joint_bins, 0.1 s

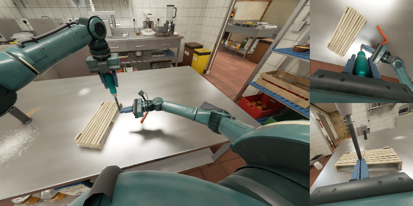R joints 47 31 -64 77 139 -35 91, 550 1 102, 26 95 -16, 96 -27 0, 1. L joints 98 4 -79 55 89 -104 47, 554 11 273, 1 0 -100, -8 -100 0, 35. Torso joints 349. Base. Head -21 42. Camera 108 -30 524, 69 -26 -67, -35 -93 0

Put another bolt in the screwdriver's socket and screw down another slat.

127 127 129 127 128 127 126 0 127 129 128 129 128 129 154 0 130 128 128 128 128 128
